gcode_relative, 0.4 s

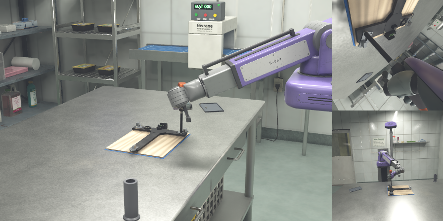R 543 41 139, -36 -93 -12, 89 -29 -35, 0, tips 36 64 103, 19 31 74, 5 29 74, -8 26 70, -21 27 69. Base. Camera -70 1789 652, 37 -89 -28, -92 -38 -1

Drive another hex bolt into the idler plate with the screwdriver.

G91 G1 X0.6 Y0.2 Z-1.3
M100 (index) -0.4 1.0 1.0
M100 (middle) 0.9 0.4 -0.4
